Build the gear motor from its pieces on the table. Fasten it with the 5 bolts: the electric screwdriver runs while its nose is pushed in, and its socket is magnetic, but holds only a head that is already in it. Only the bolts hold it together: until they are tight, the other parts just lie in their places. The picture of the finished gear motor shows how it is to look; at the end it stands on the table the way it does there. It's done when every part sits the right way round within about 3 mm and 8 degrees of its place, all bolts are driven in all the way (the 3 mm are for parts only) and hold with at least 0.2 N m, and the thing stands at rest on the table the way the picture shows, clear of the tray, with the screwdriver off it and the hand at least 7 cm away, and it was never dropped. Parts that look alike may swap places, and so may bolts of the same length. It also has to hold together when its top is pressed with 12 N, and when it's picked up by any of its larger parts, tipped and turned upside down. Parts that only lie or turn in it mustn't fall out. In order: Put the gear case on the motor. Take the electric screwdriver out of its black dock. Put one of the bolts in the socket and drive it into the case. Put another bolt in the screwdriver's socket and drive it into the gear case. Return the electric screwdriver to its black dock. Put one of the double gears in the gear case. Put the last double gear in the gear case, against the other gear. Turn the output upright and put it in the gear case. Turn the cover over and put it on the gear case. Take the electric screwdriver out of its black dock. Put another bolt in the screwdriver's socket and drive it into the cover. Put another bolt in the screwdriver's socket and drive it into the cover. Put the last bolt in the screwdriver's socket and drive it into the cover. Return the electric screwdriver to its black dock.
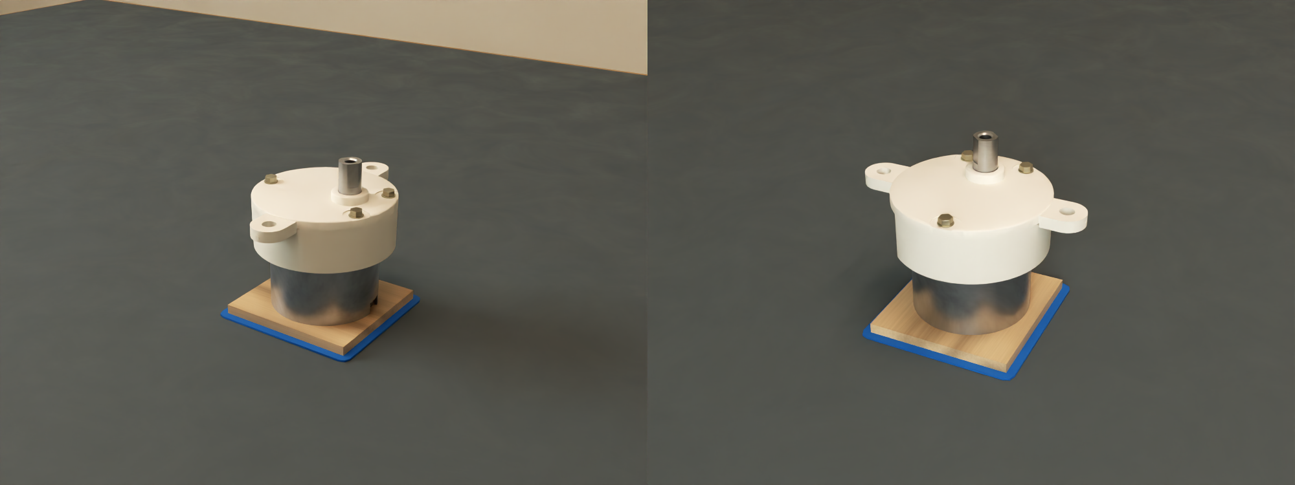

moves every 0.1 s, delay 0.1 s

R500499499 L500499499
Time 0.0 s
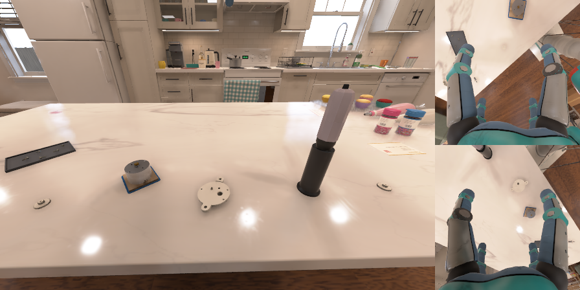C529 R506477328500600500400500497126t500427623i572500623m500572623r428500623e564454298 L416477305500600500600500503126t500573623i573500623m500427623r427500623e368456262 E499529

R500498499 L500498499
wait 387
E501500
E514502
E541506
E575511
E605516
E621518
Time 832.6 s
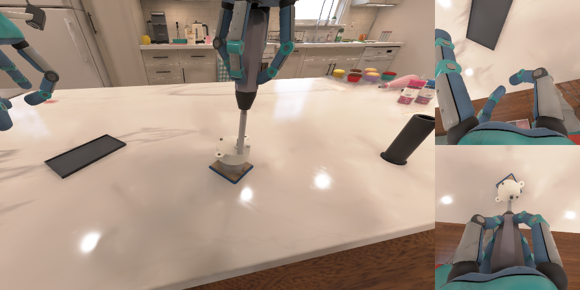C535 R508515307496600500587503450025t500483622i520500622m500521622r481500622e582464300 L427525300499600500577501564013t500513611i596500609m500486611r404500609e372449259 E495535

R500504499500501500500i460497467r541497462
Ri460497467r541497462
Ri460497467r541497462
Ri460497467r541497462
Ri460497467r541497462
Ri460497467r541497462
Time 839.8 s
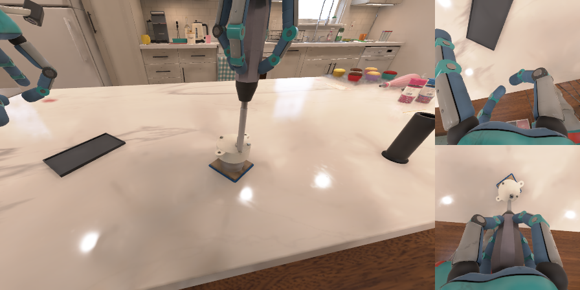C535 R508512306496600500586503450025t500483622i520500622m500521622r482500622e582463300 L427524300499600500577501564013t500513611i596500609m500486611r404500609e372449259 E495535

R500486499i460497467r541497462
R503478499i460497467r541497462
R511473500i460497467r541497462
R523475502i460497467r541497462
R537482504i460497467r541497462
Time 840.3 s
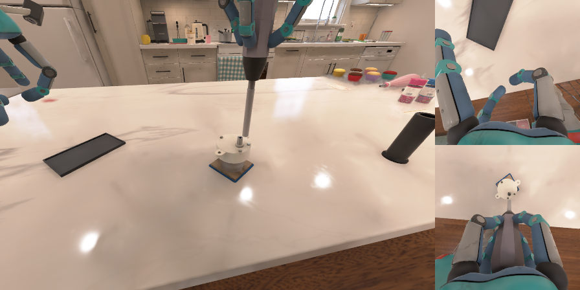C535 R513502307496600501586503450025t500483622i520500622m500521622r482500622e586458298 L427524300499600500577501564013t500513611i596500609m500486611r404500609e372449259 E495535

R545488506i460497467r541497462
R547490507i460497467r541497462
R546490506i460497467r541497462
R546490505i460497467r541497462
R546489505i460497467r541497462
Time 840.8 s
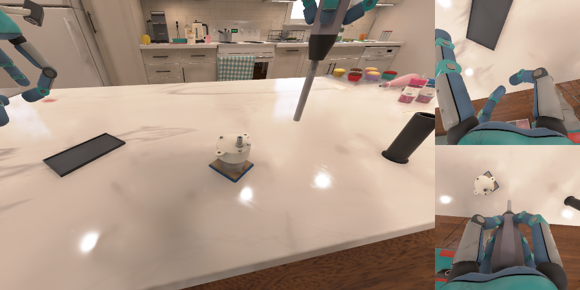C535 R535498311496600501586503450025t500483622i520500622m500521622r482500622e604457291 L427524300499600500577501564013t500513611i596500609m500486611r404500609e372449259 E495535

R546490506i460497467r541497462
R546491507i460497467r541497462
R547492506500500499500i460497467r541497462
R549493506i460497467r541497462
R548494505500500499500i460497467r540497462
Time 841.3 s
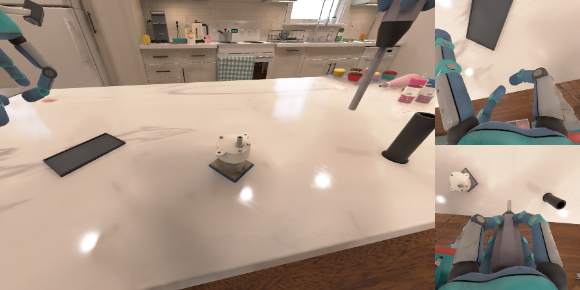C535 R563495315497600500586503450025t500483622i520500622m500521622r482500622e624456275 L427524300499600500577501564013t500513611i596500609m500486611r404500609e372449259 E495535

R546495505i460497467r540497462e520495474
R546495506500500499500i460497467r540497463 L500498499
R547497506500500498500i460497467r540497463
R547498506i460497467r540497463
R545499505i460497467r540497463
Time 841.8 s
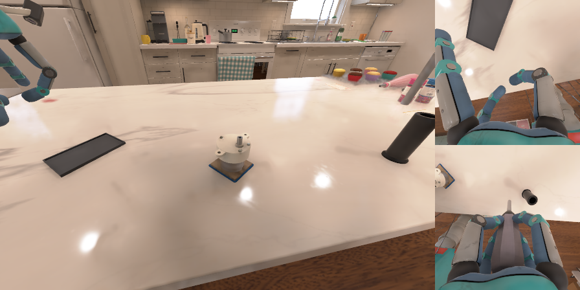C535 R586494318499600500587501450025t500483622i520500622m500521622r482500622e632455265 L427524300499600500577501564013t500513611i596500609m500486611r404500609e372449259 E495535

R542498505500500499500i460497467r540497463
R536498505i460497467r540497463
R528498503i460497467r540497463
R518498501500500499500i460497467r540497463
Ri460497467r540497463
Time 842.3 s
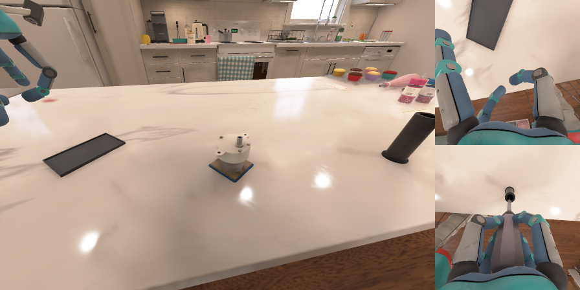C535 R606495321500600500587500450025t500483622i520500622m500521622r482500622e636455257 L427524300499600500577501564013t500513611i596500609m500486611r404500609e372449259 E495535

Ri460497467r540497463
Ri460497467r540497463
Ri460497467r540497463
R500497499i460497467r540497463
Ri460497467r540497463
Ri460497467r540497463
Ri460497467r540497463
Ri460497467m501461470r540497463
Ri460497467m501461470r540497463
Ri460497467m501461470r540497463
Ri460497467m501461470r540497463
Ri460497467m501461470r540497463
Ri460497467m501461470r540497463
Ri460497467m501461470r540497463
Ri460497467m501461470r540497463
Ri460497467m501461470r540497463
Ri460497467m501461470r540497463
Ri460497467m501461470r540497463
Ri460497467m501461470r540497463
Ri460497467m501461470r540497463
Ri460497467m501461470r540497463
Ri460497467m501461470r540497463
Ri460497467m501461470r540497463
Ri460497467m501461470r540497463
Ri460497467m501461470r540497463
Ri460497467m501461470r540497463
Ri460497467m501461470r540497463
Ri460497467m501461470r540497463
Ri460497467m501461470r540497463
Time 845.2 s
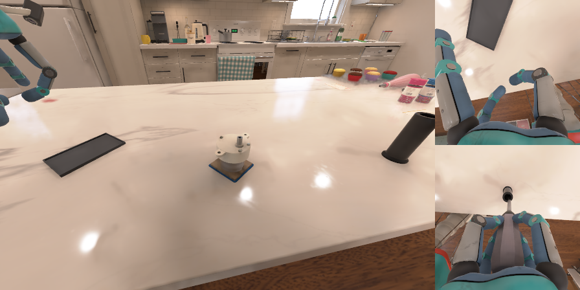C535 R607495321500600500587500450025t500483622i520500622m500521622r482500622e636455256 L427524300499600500577501564013t500513611i596500609m500486611r404500609e372449259 E495535

Ri460497467m501461470r540497463
Ri460497467m501461470r540497463
Ri460497467m501461470r540497463
R499503499501500501500i460497467m501461470r540497463
R498510500502500502500i460497467m501461470r540497463
R499519500501500502500i460497467m501461470r540497463
R499526501i460497467m501461470r540497463
R499533501501500501500i460497467m501461470r540497463
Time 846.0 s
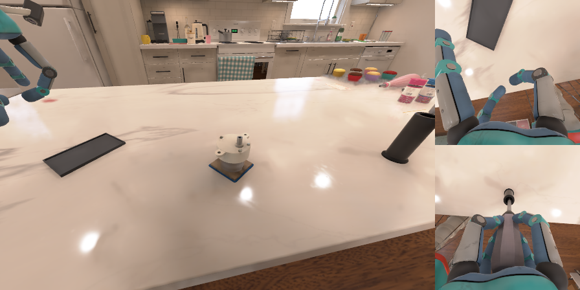C535 R606502321498600501587502450025t500483622i520500622m500521622r482500622e637456255 L427524300499600500577501564013t500513611i596500609m500486611r404500609e372449259 E495535

R500536500i460497467m501461470r540497463
R501534499i460497467m501461470r540497463
R499531498500500500500i460497467m501461470r540497463e500506502
R499524498i460497467m501461470r540497463
R500515499i460497467m501461470r540497463
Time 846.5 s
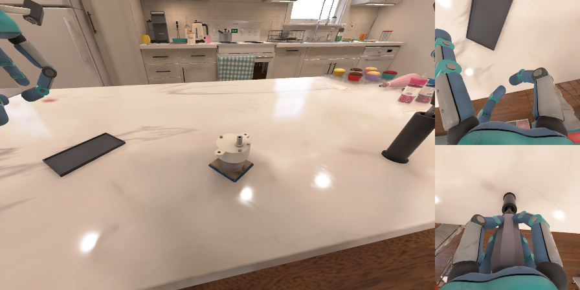C535 R606521321497600501587503450025t500483622i520500622m500521622r482500622e638461255 L427524300499600500577501564013t500513611i596500609m500486611r404500609e372449259 E495535

R500509499i460497467m501461470r540497463
R500505499i460497467m501461470r540497463
R500504499i460497467m501461470r540497463
R499504498i460497467m501461470r540497463
Ri460497467m501461470r540497463
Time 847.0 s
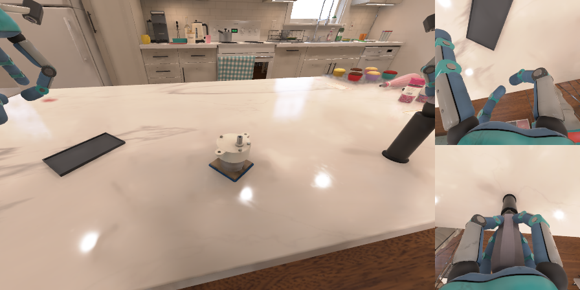C535 R606527321497600501587503450025t500483622i520500622m500521622r482500622e638462256 L427524300499600500577501564013t500513611i596500609m500486611r404500609e372449259 E495535

Ri460497467m501461470r540497463
R499498499i460497467m501461470r540497463
Ri460497467m501461470r540497463
Ri460497467m501461470r540497463
Ri460497467m501461470r540497463
Ri460497467m501461470r540497463
Ri460497467m501461470r540497463
Ri460497467m501461470r540497463
R499499499t500525484i465498475m501467478r535498472
Rt500510495i485498493m500485494r516498492
Rt500499500i500500501m500500501r499500500
R499498499t500498500i501500500m500501500r498500500
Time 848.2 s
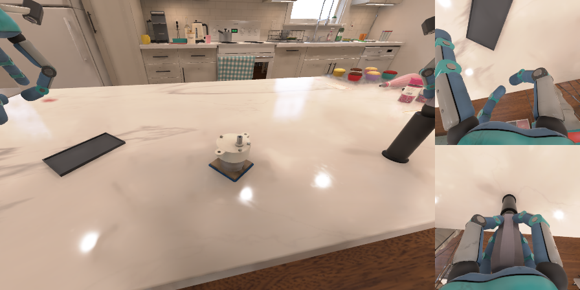C535 R606527321497600502587503450026t500483622i520500622m500522622r481500622e638463256 L427524300499600500577501564013t500513611i596500609m500486611r404500609e372449259 E495535

Rt500497500i502500500m500502500r498500500
Rt500497499i503500499m500503499r497500499
Rt500488500i511500500m500512500r489500500
Rt500480501i520500500m500522500r481500501
Rt500481501i518500500m500518501r481500501
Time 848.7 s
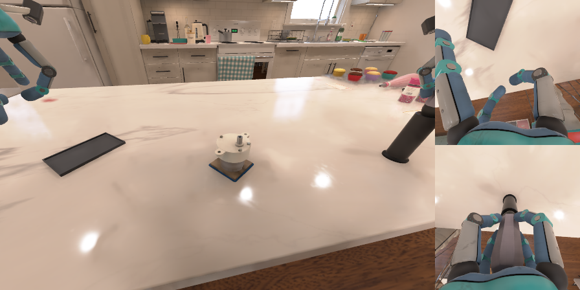C535 R606527321497600502587503450044t500473623i528500623m500530622r473500622e638463256 L427524300499600500577501564013t500513611i596500609m500486611r404500609e372449259 E495535

Rt500488500i512500500m500509500
Rt500494500r493500500
hold
R500497499
R500489499
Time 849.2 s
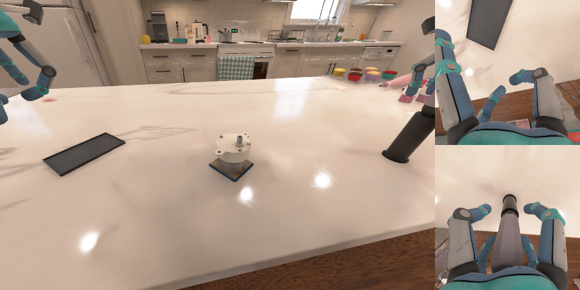C535 R606527321497600501587503450073t500456623i543500623m500543623r457500623e638463256 L427524300499600500577501564013t500513611i596500609m500486611r404500609e372449259 E495535

R500479499
R500467500
R499458500
R499454500
R500455498
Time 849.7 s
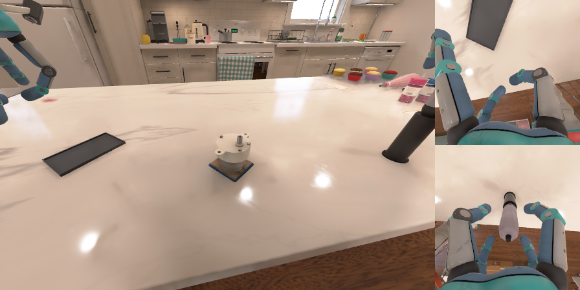C535 R605512321497600502587503450074t500456623i544500623m500543623r457500623e638459255 L427524300499600500577501564013t500513611i596500609m500486611r404500609e372449259 E495535

R500462498
R501472499
R501484499
R500493499
hold
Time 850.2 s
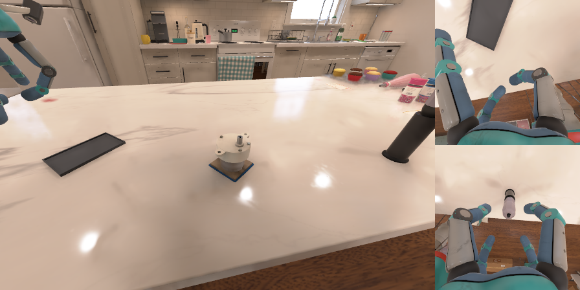C535 R606498321497600501587503450074t500456623i544500623m500543623r457500623e637455255 L427524300499600500577501564013t500513611i596500609m500486611r404500609e372449259 E495535

hold
hold
hold
hold
hold
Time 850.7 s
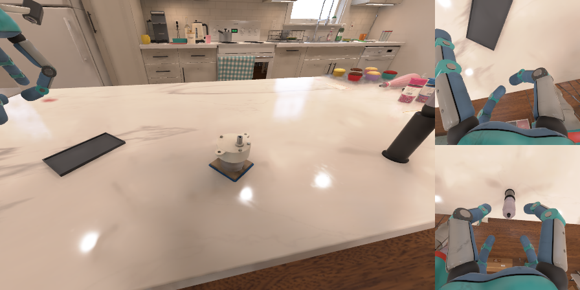C535 R606498321497600502587503450074t500456623i544500623m500543623r457500623e637455255 L427524300499600500577501564013t500513611i596500609m500486611r404500609e372449259 E495535

hold
hold
hold
hold
hold
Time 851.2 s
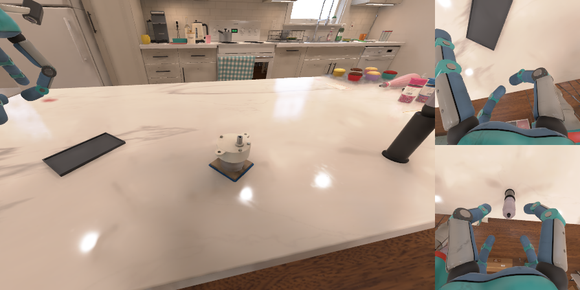C535 R606498321497600502587503450074t500456623i544500623m500543623r457500623e637455255 L427524300499600500577501564013t500513611i596500609m500486611r404500609e372449259 E495535

done
